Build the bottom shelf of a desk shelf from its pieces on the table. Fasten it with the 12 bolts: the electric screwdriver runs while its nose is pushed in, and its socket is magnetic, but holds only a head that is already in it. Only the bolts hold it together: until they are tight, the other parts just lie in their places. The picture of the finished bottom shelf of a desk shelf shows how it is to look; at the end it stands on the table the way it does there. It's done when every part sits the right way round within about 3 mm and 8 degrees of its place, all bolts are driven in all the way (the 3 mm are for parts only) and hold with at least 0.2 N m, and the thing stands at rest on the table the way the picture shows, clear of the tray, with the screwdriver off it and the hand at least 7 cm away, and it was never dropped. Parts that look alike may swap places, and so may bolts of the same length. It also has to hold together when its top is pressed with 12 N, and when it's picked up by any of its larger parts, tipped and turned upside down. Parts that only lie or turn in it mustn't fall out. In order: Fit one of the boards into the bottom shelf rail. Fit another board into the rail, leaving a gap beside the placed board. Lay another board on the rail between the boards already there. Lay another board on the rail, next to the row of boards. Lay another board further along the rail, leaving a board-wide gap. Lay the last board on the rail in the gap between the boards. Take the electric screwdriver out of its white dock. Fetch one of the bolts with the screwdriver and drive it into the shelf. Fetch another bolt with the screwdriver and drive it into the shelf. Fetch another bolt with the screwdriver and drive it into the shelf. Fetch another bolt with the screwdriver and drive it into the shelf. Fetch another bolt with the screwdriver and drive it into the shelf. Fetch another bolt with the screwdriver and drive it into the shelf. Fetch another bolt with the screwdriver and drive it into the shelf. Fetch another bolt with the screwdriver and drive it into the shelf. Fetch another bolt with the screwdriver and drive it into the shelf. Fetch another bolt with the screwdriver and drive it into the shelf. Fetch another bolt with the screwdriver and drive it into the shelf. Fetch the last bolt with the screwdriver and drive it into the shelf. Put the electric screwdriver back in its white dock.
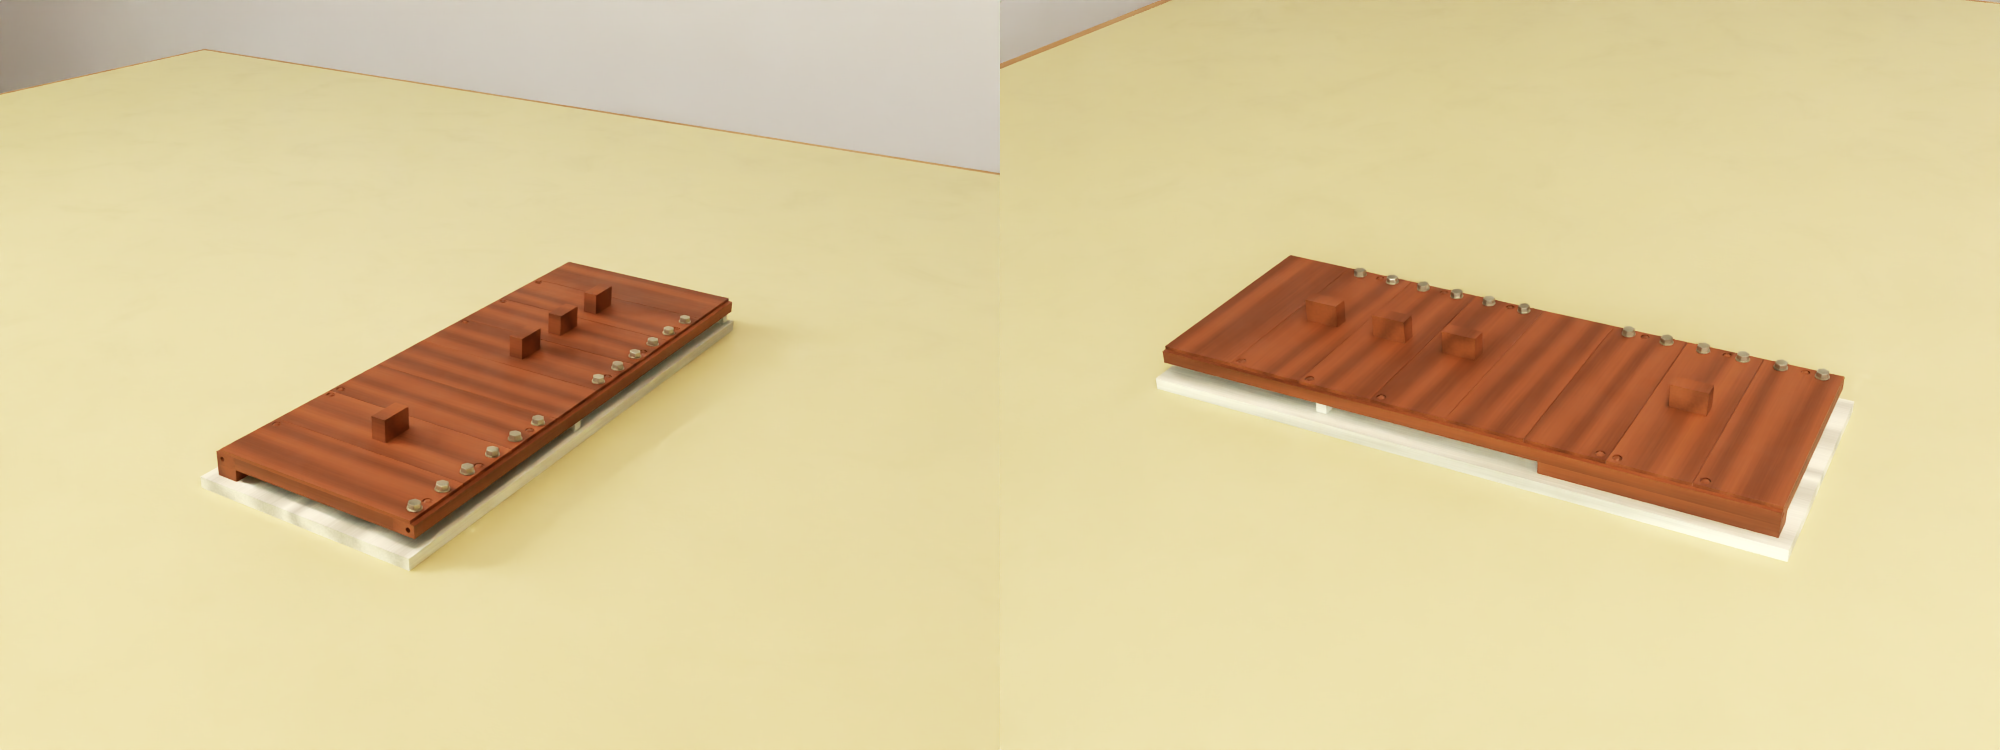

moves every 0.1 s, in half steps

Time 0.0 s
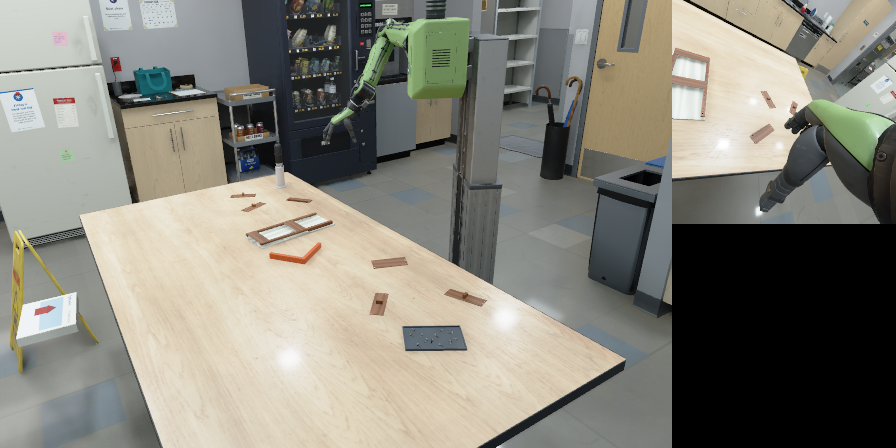C523 R500627774500600500400500500096t515488623i521606624m504606625r487607622e557526814

hold
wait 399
Ri498500500m500488501r500494501
Ri496500500m500457488r500467498
Ri495500500m502442464r502439474
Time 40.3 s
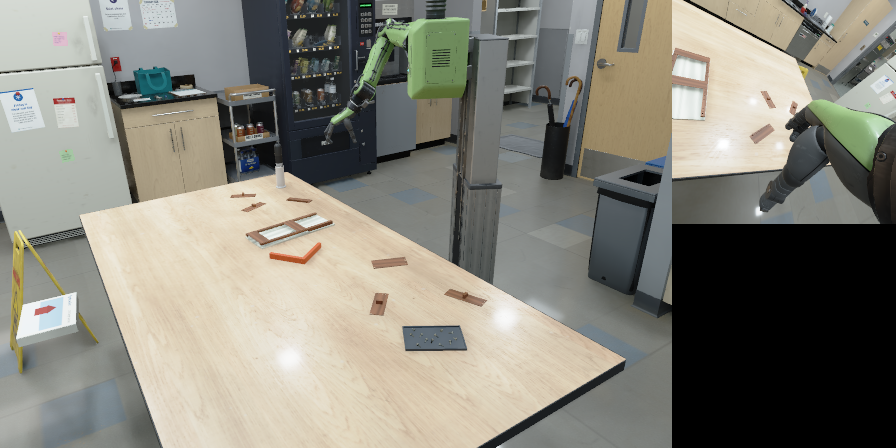C523 R500627774500600500400500500087t515488623i518605624m504575620r487583622e557526814

Rm502457455r502446453
Ri498500500m502481466r505472451
Rr501493474
Rm500498493
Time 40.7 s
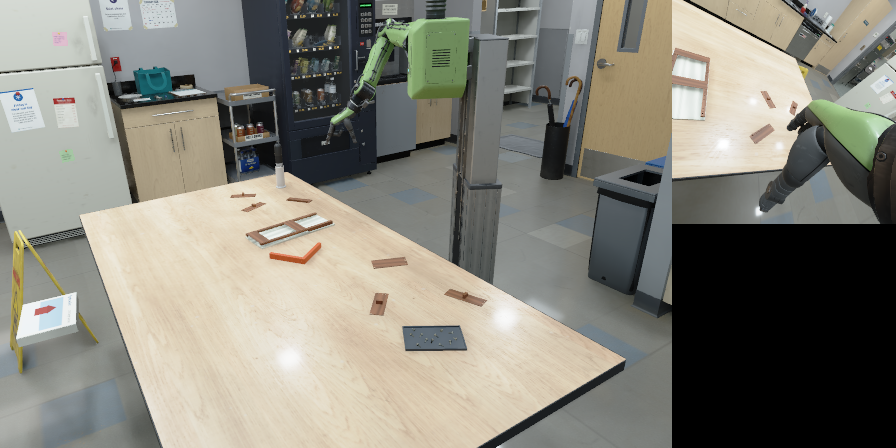C523 R500627774499600500400499500071t515488623i515605624m506543578r490540570e557526814

Rm500500496r500500495
hold
hold
hold
R500500503500502500500
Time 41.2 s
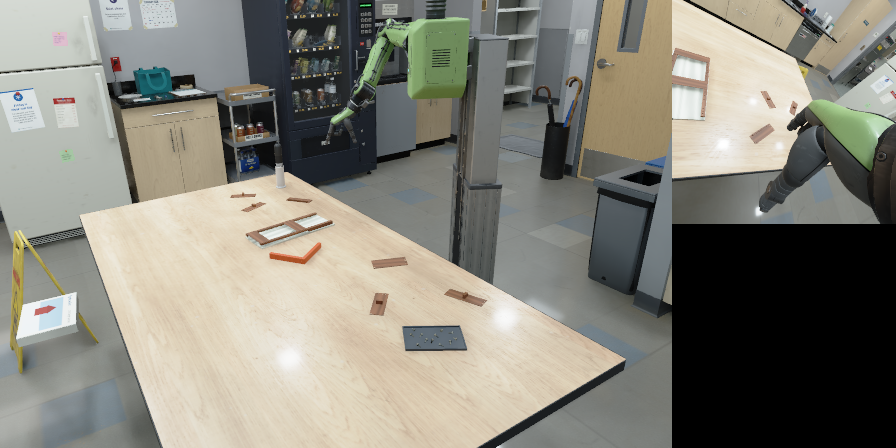C523 R500627774500600500400500500072t515488623i515605624m506544575r490540566e557526814

R495502516500510503500
R489504539499524506500
R486508564500540510500
R488512588498554514500
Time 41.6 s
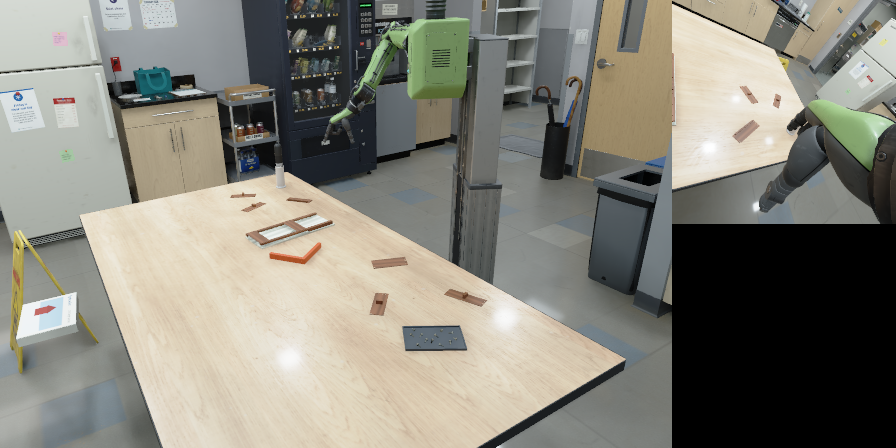C523 R497629783494600500402494521072t515488623i515606624m506544575r490540566e561529815

R495516608498566517500
R507520623496576518500
R526526632495584519500e572564495
R544534631496588521500e579574487
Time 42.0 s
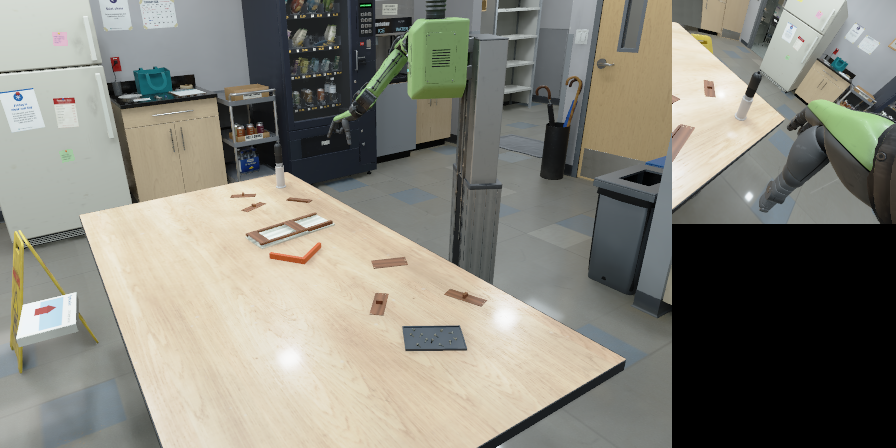C523 R500634809482598503431485570072t515488623i515606624m506544575r490540566e574540816

R565542622496590521500
R579548608498588520500
R590552590498584517500
R591554568498576514500
